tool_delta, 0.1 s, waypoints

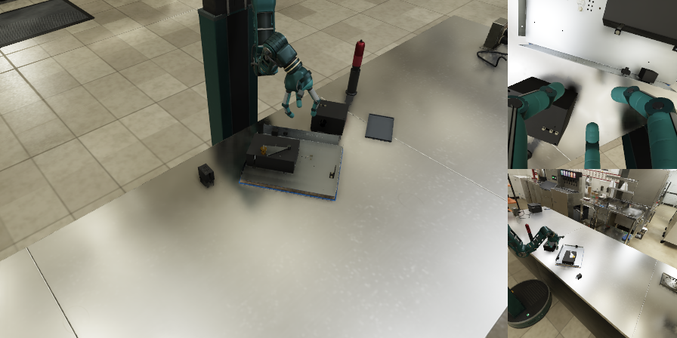R 159 813 1143, 13 99 -2, -86 13 49, 63, tips 0 -48 155, 31 18 155, -31 18 154. Base. Camera 932, 0 69 72, 100 0 0

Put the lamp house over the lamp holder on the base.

R570524494497501504510t500504498i508504498m492504498 B500500500
